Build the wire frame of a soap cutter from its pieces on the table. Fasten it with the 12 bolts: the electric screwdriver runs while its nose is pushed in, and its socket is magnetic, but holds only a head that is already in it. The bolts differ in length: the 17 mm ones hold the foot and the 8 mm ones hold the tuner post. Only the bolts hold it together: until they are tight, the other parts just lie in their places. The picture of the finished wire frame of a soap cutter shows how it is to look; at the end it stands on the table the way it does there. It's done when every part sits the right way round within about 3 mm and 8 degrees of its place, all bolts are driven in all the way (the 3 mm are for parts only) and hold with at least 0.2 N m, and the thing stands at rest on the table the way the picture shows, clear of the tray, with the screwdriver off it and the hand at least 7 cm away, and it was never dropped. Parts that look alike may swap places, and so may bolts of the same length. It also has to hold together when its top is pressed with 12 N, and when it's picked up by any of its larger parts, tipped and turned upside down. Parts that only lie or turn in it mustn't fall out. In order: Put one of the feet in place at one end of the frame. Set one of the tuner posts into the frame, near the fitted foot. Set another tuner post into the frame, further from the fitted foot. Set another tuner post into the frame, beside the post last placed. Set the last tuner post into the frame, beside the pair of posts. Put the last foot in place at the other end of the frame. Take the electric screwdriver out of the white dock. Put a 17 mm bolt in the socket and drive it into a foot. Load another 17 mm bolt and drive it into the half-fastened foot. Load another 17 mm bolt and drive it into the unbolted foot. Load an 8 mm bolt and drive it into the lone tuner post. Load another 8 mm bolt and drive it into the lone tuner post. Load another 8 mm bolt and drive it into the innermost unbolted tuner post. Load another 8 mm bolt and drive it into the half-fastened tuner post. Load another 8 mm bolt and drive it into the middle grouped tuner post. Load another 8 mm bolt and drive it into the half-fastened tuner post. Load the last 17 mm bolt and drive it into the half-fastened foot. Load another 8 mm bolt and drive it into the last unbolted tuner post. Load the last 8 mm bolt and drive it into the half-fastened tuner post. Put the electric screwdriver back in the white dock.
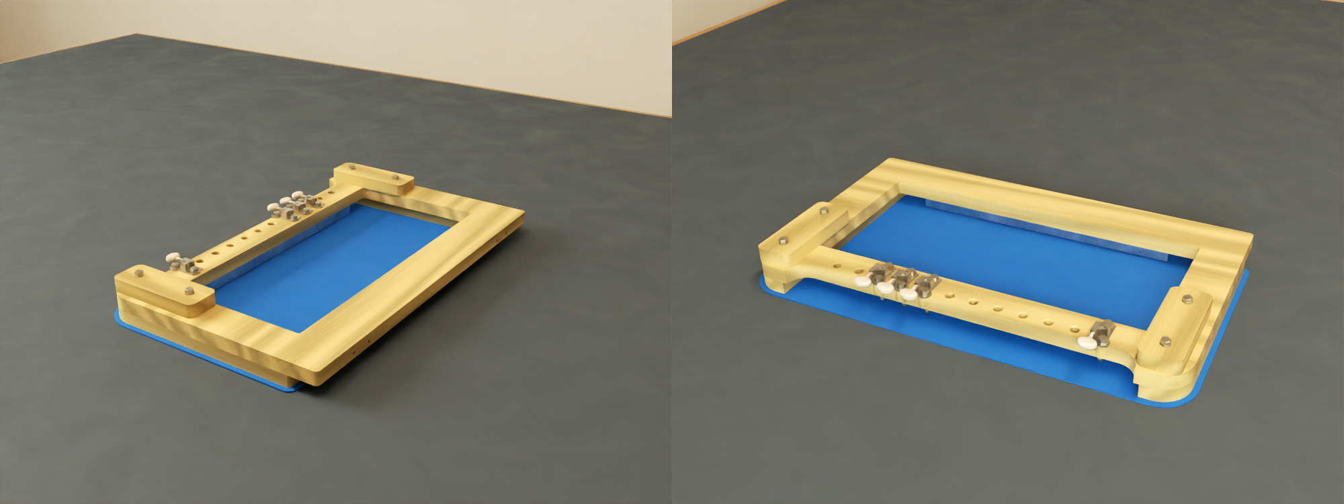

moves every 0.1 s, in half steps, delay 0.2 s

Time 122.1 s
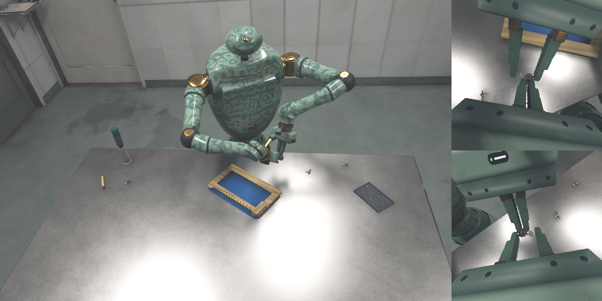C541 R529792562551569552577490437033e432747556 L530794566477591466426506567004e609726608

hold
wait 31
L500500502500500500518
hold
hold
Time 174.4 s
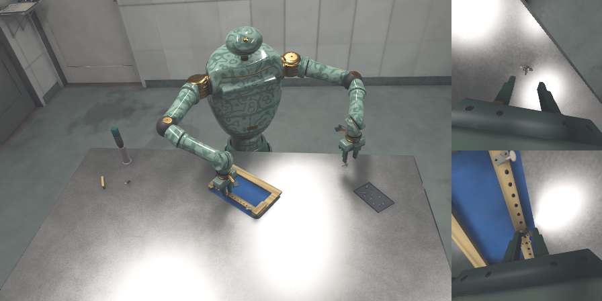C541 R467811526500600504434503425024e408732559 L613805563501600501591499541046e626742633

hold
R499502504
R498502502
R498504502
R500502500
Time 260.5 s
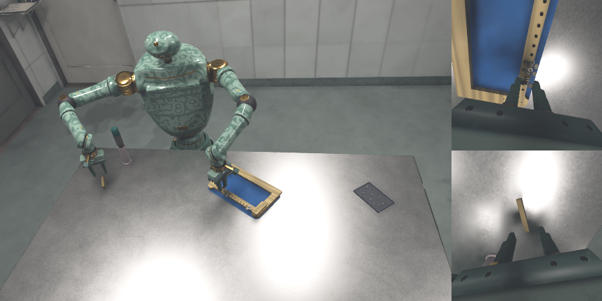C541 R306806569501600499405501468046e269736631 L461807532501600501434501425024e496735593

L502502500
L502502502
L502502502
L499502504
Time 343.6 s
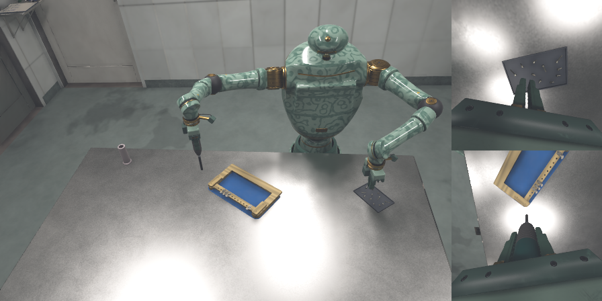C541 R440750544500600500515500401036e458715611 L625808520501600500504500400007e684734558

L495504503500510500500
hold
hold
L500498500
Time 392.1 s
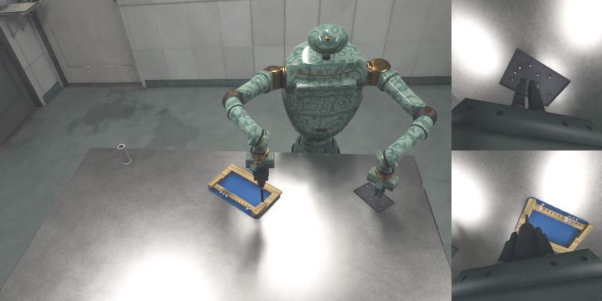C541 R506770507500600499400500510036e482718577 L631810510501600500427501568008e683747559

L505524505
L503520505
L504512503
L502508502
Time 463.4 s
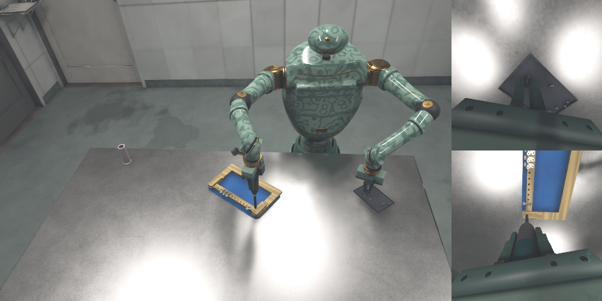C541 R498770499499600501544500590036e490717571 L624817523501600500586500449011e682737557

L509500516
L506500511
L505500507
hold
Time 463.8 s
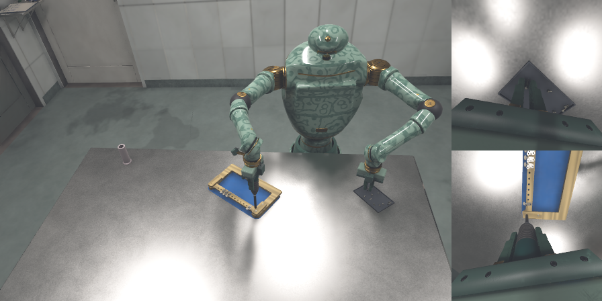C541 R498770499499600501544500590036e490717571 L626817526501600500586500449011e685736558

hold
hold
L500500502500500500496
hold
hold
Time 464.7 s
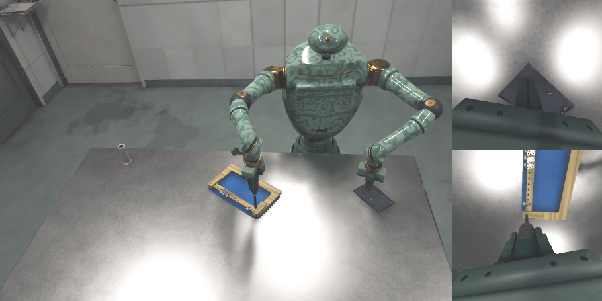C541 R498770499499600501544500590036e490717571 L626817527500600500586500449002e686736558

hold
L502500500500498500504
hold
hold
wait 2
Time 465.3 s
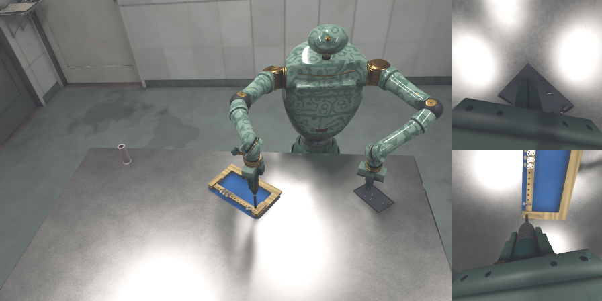C541 R498770499499600501544500590036e490717571 L626817527500600500586500449002e686736558

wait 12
R500494502 L500498502
R500490502 L500494502
R500484502 L500486502
R502480502 L500480502
R505474505 L495476503500504500500
R509472510498500498500 L489472504502508502500
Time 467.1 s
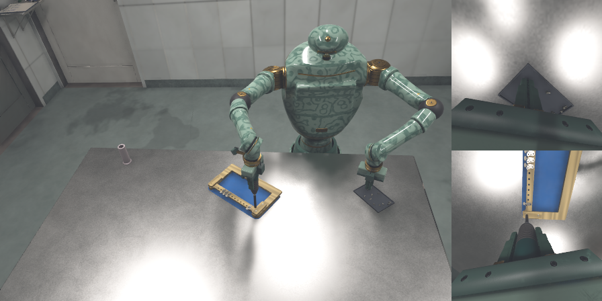C541 R498769499499600501544500590036e490717571 L626816527500600500586500449002e686736558

R516474523498502489500 L476472508505514507500
R528476539497502483500e452504532 L465474512506520511500
R541482556496502477500 L455478517506528515500e491492494
R553488572495502471500 L444480521506536521500
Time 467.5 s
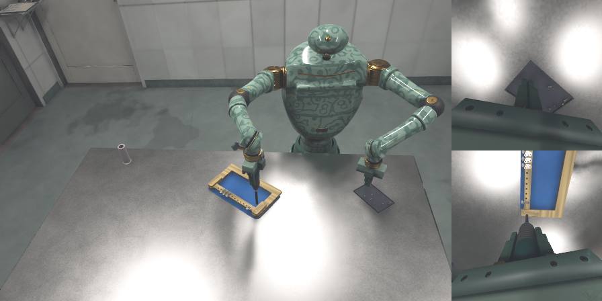C541 R500764501502600500544499590036e488714574 L624811527498600502583503444002e686733558

R561490585494504464500 L435482521506540523500
R565492594495504461500 L432484521506540525500
R566492599497502461500 L432482521504540527500
R568492599497502461500 L435480521503540529500
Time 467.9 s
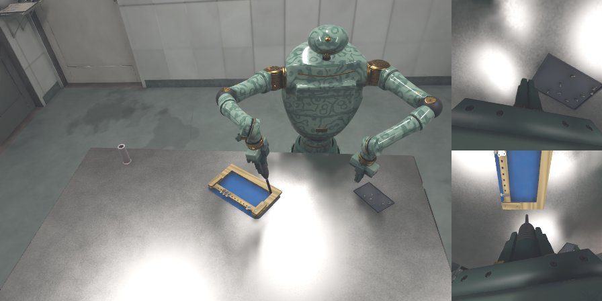C541 R510762515522598495546494589036e473719585 L612807531486599508565516426002e683733557

R567492595497504461500 L435482521501540529500
R562492588496504463500 L434486519499538530500
R555496572497502469500 L434484519497536530500
R547500557498500475500 L434482519497536532500
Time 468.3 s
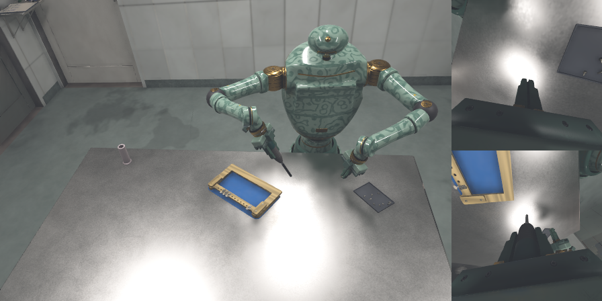C541 R525761536548587490545485588036e461728601 L597803535470594518535528411002e678737555

R536504539499500484500 L434482519495536532500
R525508522500500490500 L434482519492536533500
R515508509 L434482519492534533500
R510506502 L438482520490530533500
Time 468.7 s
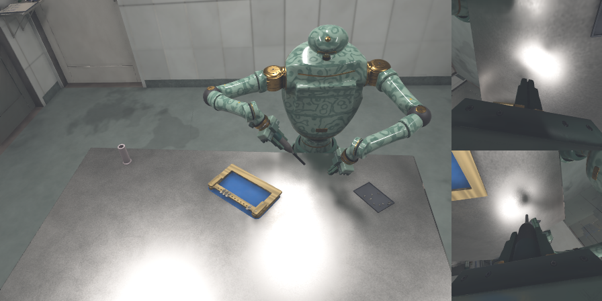C541 R535761548562577488543479588036e457732611 L583800539456586526503530405002e673742554

R506502501500500498500 L446484517491526529500
R504498503 L457486513492520525500
L470490509495514517500
L481496505496508510500
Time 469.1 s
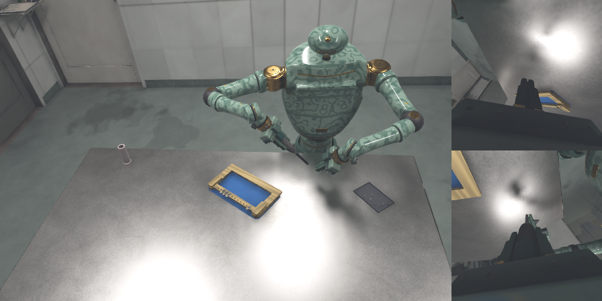C541 R537763549564576488543478588036e457733611 L569797543444576533474521406002e667747553

L492498501499504506500
L498498502
hold
hold
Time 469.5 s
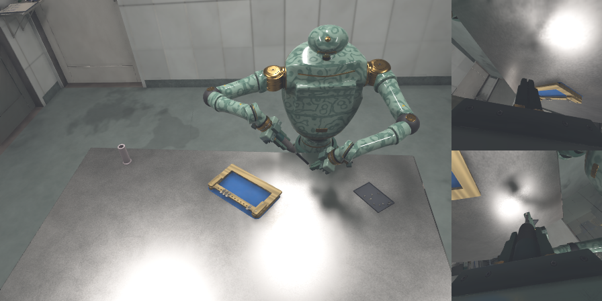C541 R537763549564576488543478588036e457733611 L564795544440572535465516408002e664750554

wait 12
R502498502
R504502501
R506506501
R506506501 L502498500
R506504503
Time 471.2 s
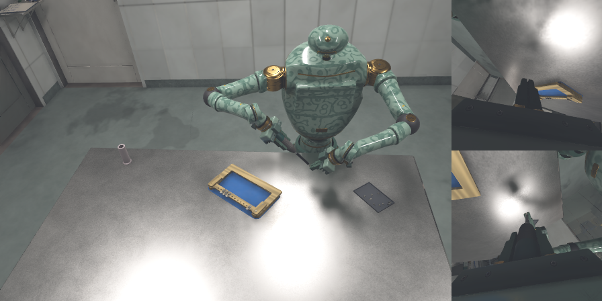C541 R537764549564576488542478588036e457733611 L564795544439571535465516408002e664750554

hold
R502500502 L500498502
R502500500
hold
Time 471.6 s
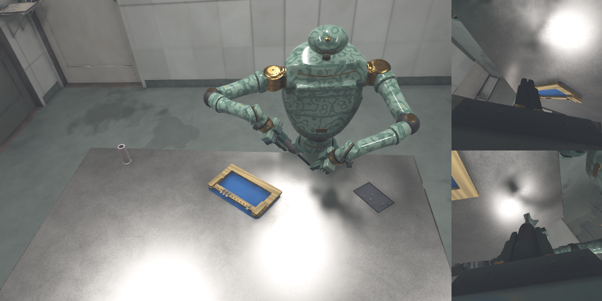C541 R539765549564576488543478588036e457734611 L565795544439571535465516408002e664750554

R502498500
R502500502
R502500502
hold
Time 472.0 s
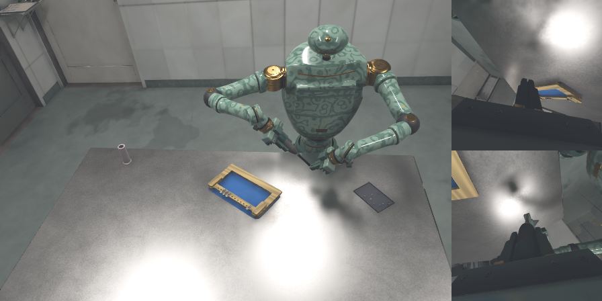C541 R539765549564576488543478588036e457734610 L564795544439571535465516408002e664750554

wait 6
Re505526495
hold
R502500500
hold
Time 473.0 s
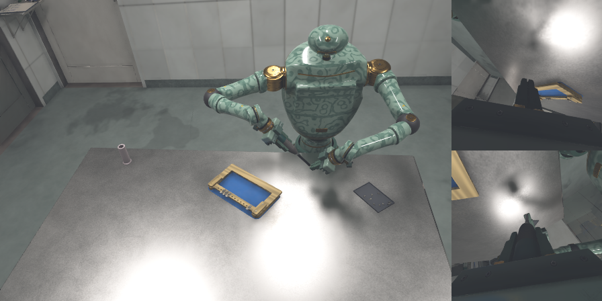C541 R539766549564576488543478588036e458736610 L565795544440572535465516408002e664750554

hold
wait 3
R502498500492490501500
R502500500481478503500
R502500500475472504500
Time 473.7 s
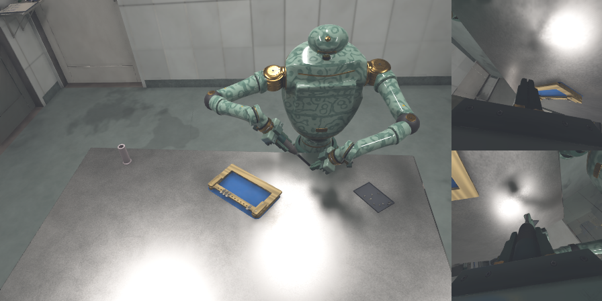C541 R539766549564576488543478588036e458737610 L565795544440572535465516408002e664750554

R502498500475472504500
R502498500475472504500
R502498498475470504500
R502498498475470504500
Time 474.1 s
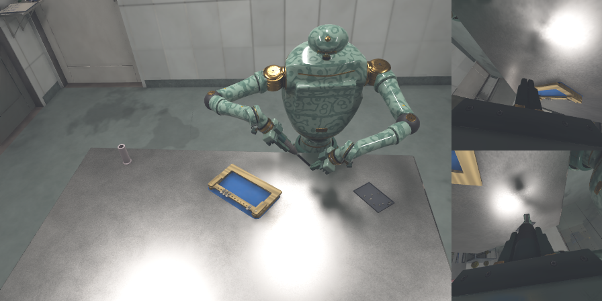C541 R539766549564576488526493596036e458737610 L565795544440572535465516408002e664750554

R502498500473472505500
R504498501473472505500
R504498503475470504500
R502498502475470504500
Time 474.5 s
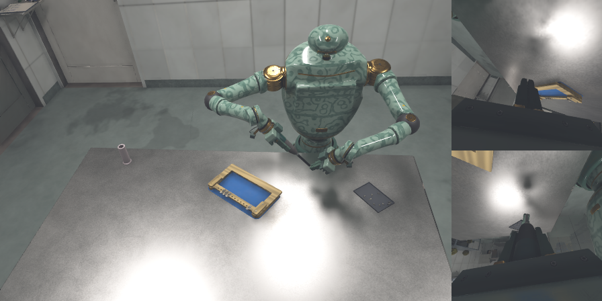C541 R539766548564576488505512599036e458737610 L564795544440571535465516408002e664750554

R502498502475470504500
R502498502475470504500
R502500500475470504500
R502500498475470504500
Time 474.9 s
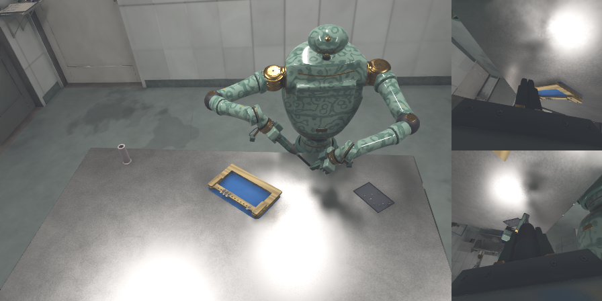C541 R539766548564576487482530594036e458737610 L564795544440571535465516408002e664750554

R502498498475472504500
R502496500475472504500
R504496501475470504500
R504498503475470504500
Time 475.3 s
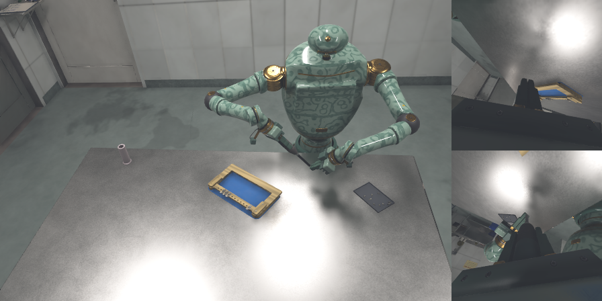C541 R539766548564576488462546580036e458738610 L565795544440572535465516408002e664750554

R504498503475472504500
R502498502475472502500
R502498500475470502500
R502500500475470504500
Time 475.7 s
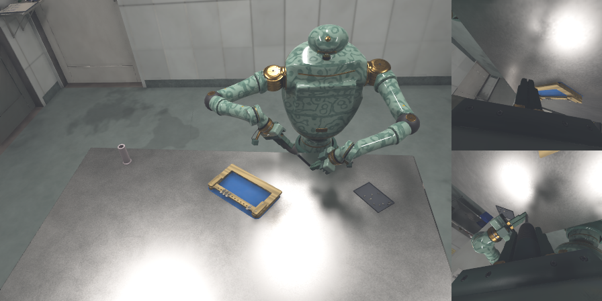C541 R539765548564576487444557560036e458738610 L565795544440571535465516408002e664750554

R502498500475470504500
R502498500481480503500
R502498502492492501500
hold
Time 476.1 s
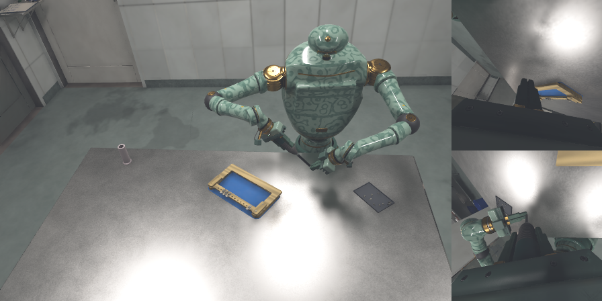C541 R539765548564575487432564535036e458738610 L565795544440571535465516408002e664750554

hold
hold
hold
Re507538493
hold
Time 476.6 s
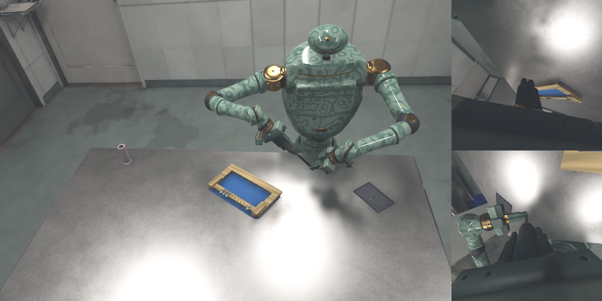C541 R540766548564575487430565530036e458738610 L564795544439571535465516408002e664750554

hold
R502496500
R502496502500500498500
hold
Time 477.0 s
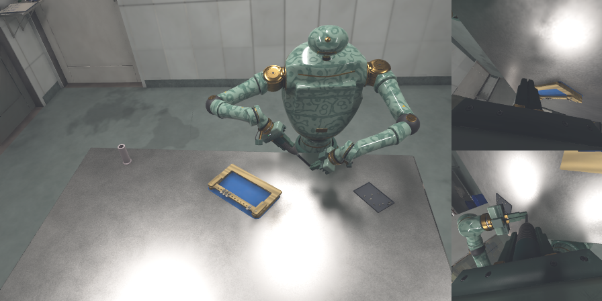C541 R540766548564575487430565530036e459743609 L564795544439571535465516408002e664750554

hold
hold
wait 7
L500500502498500500514
L500500502498500500513
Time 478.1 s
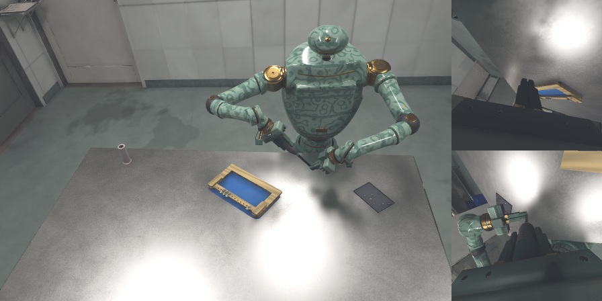C541 R540766548564575487430565531036e459743609 L564795544439571535465516408002e664750554

hold
hold
hold
R498496502 L502498500
R496494501 L504496501
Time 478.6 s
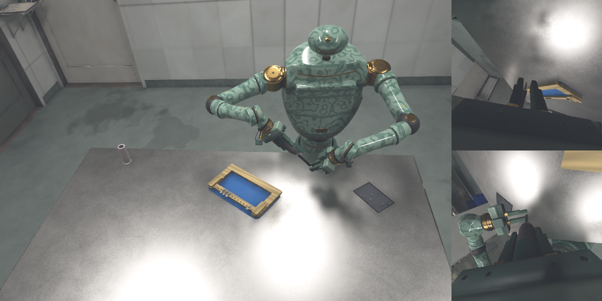C541 R540765548565575487431565530036e459743609 L564795544440572535465515408015e664750554

R493490503 L506492499
R489486504 L511492496498502500496
R479482505500500502500 L520494491492506499500
R466482506501500506500 L529496485486512498500
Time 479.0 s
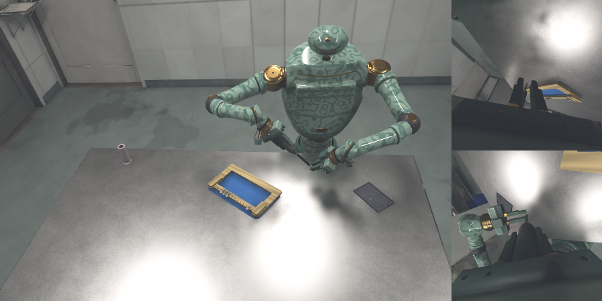C541 R539764548565575487431565530036e458743610 L565794544440572535465515408015e665750554

R448486507502500511500 L540504482480520499500
R430490508503500517500 L548510480472526497500
R412494507505500521500 L555514477468532495500
R397498509504500527500 L559514476467536492500
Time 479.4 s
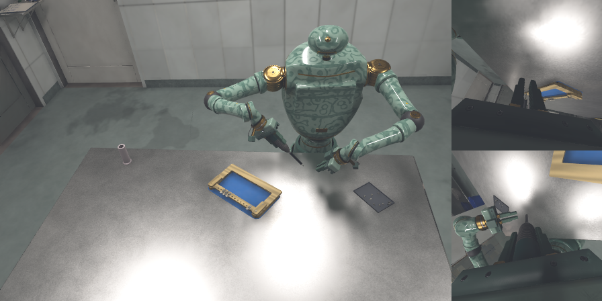C541 R529762549560579488427561531036e457739613 L572795540444576532454504411011e668747554

R387500509505500529500 L562516472467538492500
R383502510505500529500 L562516470467538492500
R385502509505500529500 L562516470469540491500
R385502507505500531500 L562516472471542489500
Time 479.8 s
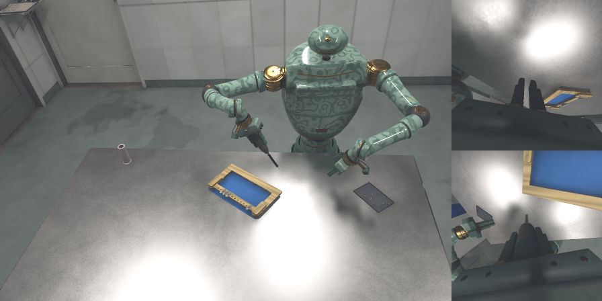C541 R507762551543590491416544533036e455734619 L585798534456586526432487428011e673742554

R383500506507500532500 L564518472473542489500
R381498506507500532500 L562516472473542489500
R385498507505500529500 L562516472474542487500
R395500507504500527500 L561514474476544486500
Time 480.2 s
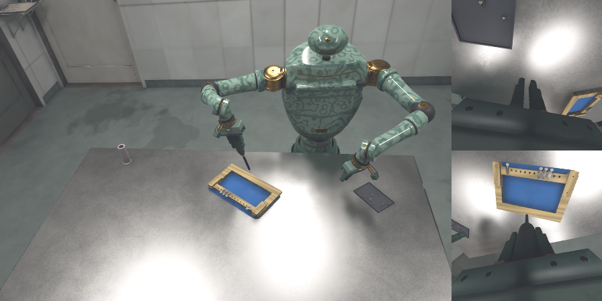C541 R482763552523597495409523534036e454732623 L599802528469593518413480456011e676737554

R414504506504500523500 L563514474478544484500
R432508505503500519500 L564514472480544484500
R457512503502500513500 L562514472483544483500
R477516502501500508500 L557512473485542483500
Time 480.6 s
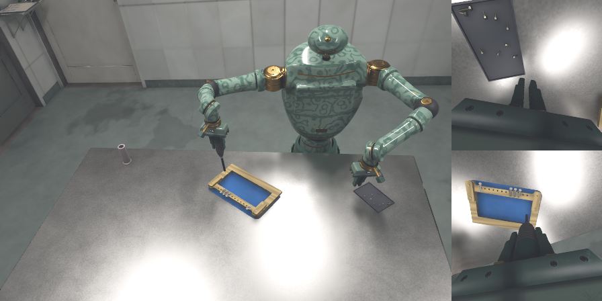C541 R461764553505600498406505534036e454730624 L612806522484598510402485490011e679733555

R489516502 L549510476486538485500
R498510502 L540510482490530486500
R502504500 L527506486493520491500
R502500500 L516502491497512493500
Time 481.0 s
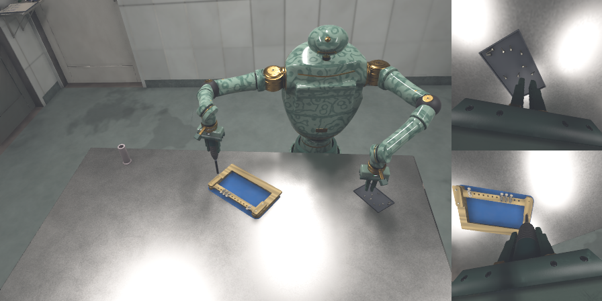C541 R456768553500600498406500534036e453731625 L624808517497600502402496521011e681729556

R502498502 L509500495499506496500
hold
hold
hold
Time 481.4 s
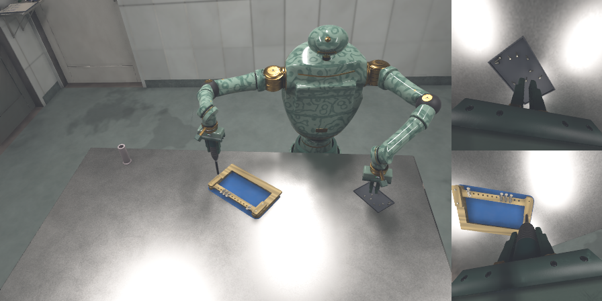C541 R456769553500600498406500534036e453731625 L627809515501600500404501529011e680728555

hold
hold
hold
hold
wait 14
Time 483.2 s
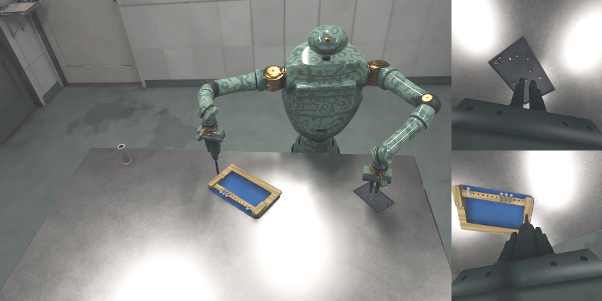C541 R456769553500600498406500534036e453731625 L627809515502600500404501529011e680728555

hold
R500498500
R498500500
R498504500
R500506502
hold
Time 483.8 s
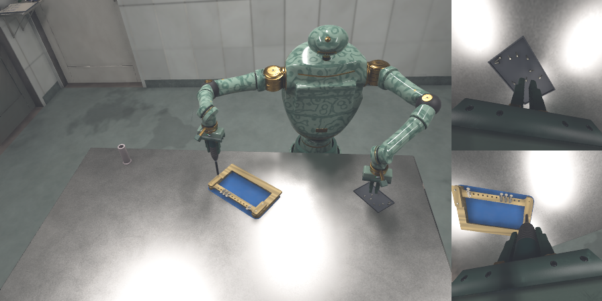C541 R456769553500600498406500534036e453731625 L627809515502600500404501529011e680728555

R500498502
R500498500
R502500500
hold
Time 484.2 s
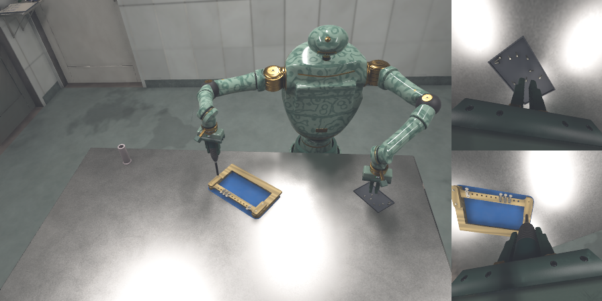C541 R456770553500600498406500534036e453731625 L627809515502600500404501529011e680728555

R504500503
R502498502
R499498504
hold
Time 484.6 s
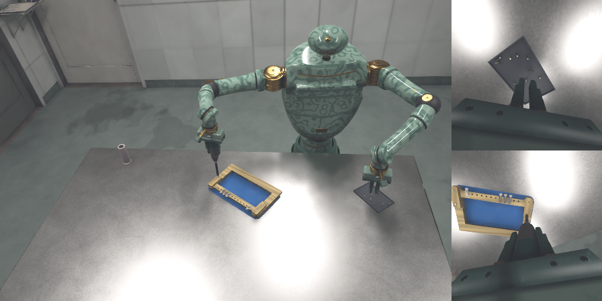C541 R456770553499600498406500534036e453731625 L627809515501600500404501529011e680728555

R498498502
R498498498
R501498496
R504496499
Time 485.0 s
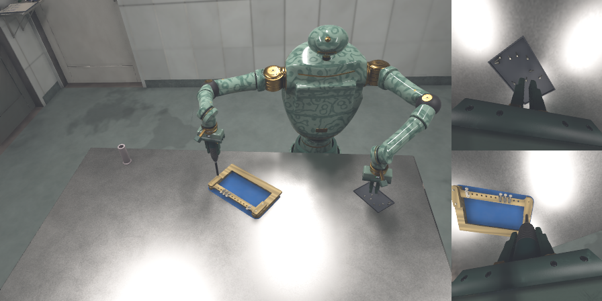C541 R456771553500600498406500534036e453731625 L627809515502600500404501529011e680728555

R506496501
R505498505
hold
R499498506
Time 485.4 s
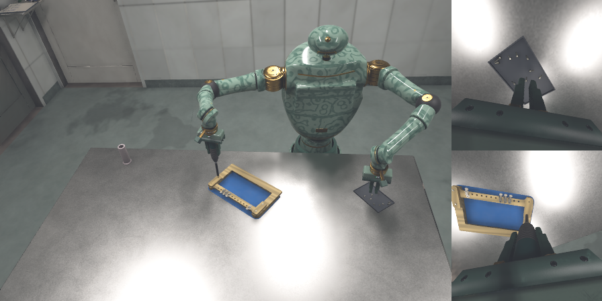C541 R456771552500600499406500534036e454731625 L627809515502600500404501529011e680728555

R495498503
R494498501
R496498497
R502498498
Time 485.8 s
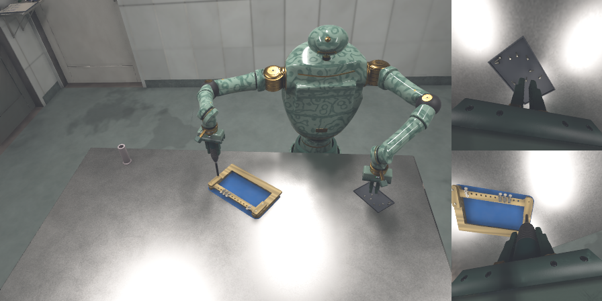C541 R456771553500600498406500534036e453731626 L627809515502600500404501529011e680728555

R506498501
hold
R502498502
hold
